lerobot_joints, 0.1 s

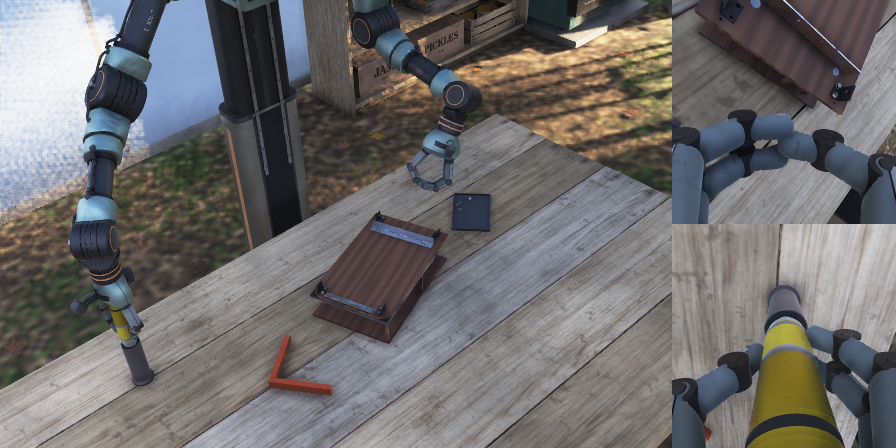R joints 14 46 40 48 -69 135, 370 -652 912, -2 1 -100, -99 -15 1, 24, tips 0 -20 144, 12 23 147, -12 19 146. L joints 4 0 76 34 -81 46, 430 104 895, 1 -56 -83, -62 -66 43, 0, tips 0 5 128, 12 -3 129, -12 -4 130. Torso joints 943. Base. Camera 1524 -922 2012, -64 44 -63, 62 78 -8
{"right_j1.pos": 14.0, "right_j2.pos": 45.6, "right_j3.pos": 40.0, "right_j4.pos": 48.0, "right_j5.pos": -69.4, "right_j6.pos": 135.4, "right_grip.pos": 19, "right_thumb_x.pos": 0.0, "right_thumb_y.pos": -20.2, "right_thumb_z.pos": 144.4, "right_index_x.pos": 11.5, "right_index_y.pos": 22.7, "right_index_z.pos": 146.7, "right_middle_x.pos": -11.5, "right_middle_y.pos": 19.0, "right_middle_z.pos": 146.4, "left_j1.pos": 3.6, "left_j2.pos": -0.1, "left_j3.pos": 76.4, "left_j4.pos": 34.5, "left_j5.pos": -81.2, "left_j6.pos": 46.4, "left_grip.pos": 0, "left_thumb_x.pos": 0.0, "left_thumb_y.pos": 4.9, "left_thumb_z.pos": 128.2, "left_index_x.pos": 11.5, "left_index_y.pos": -2.6, "left_index_z.pos": 129.1, "left_middle_x.pos": -11.5, "left_middle_y.pos": -4.0, "left_middle_z.pos": 129.9, "t1.pos": 942.6, "forward.pos": 0.0, "left.pos": 0.0, "turn_left.pos": 0.0}

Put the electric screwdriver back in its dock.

{"right_j1.pos": 14.0, "right_j2.pos": 45.6, "right_j3.pos": 39.9, "right_j4.pos": 47.9, "right_j5.pos": -69.4, "right_j6.pos": 135.3, "right_grip.pos": 21, "right_thumb_x.pos": 0.0, "right_thumb_y.pos": -22.2, "right_thumb_z.pos": 144.4, "right_index_x.pos": 11.5, "right_index_y.pos": 24.7, "right_index_z.pos": 146.7, "right_middle_x.pos": -11.5, "right_middle_y.pos": 21.0, "right_middle_z.pos": 146.4, "left_j1.pos": 3.7, "left_j2.pos": -0.1, "left_j3.pos": 76.3, "left_j4.pos": 34.5, "left_j5.pos": -81.2, "left_j6.pos": 46.4, "left_grip.pos": 0, "left_thumb_x.pos": 0.0, "left_thumb_y.pos": 3.3, "left_thumb_z.pos": 126.8, "left_index_x.pos": 11.5, "left_index_y.pos": -2.7, "left_index_z.pos": 128.5, "left_middle_x.pos": -11.5, "left_middle_y.pos": -2.4, "left_middle_z.pos": 128.9, "t1.pos": 942.6, "forward.pos": 0.0, "left.pos": 0.1, "turn_left.pos": 0.0}
